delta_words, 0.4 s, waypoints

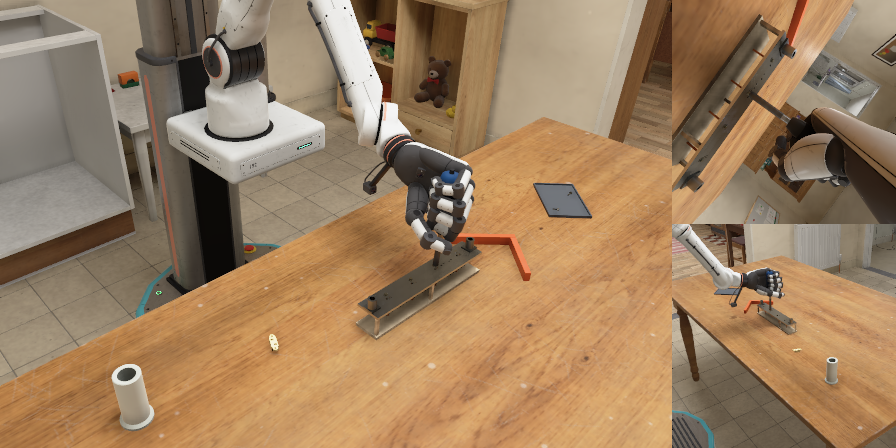R 169 554 798, -17 17 -97, 97 18 -14, 0, tips 49 92 145, 29 60 90, 8 56 92, -14 51 85, -31 49 80. Base. Camera 717, 1 55 84, 100 -1 0

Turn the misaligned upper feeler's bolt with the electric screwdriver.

R right 26 down 1 near 3 ccw 17t499501500i500501497m499510495r499509494l500507492 B500499500
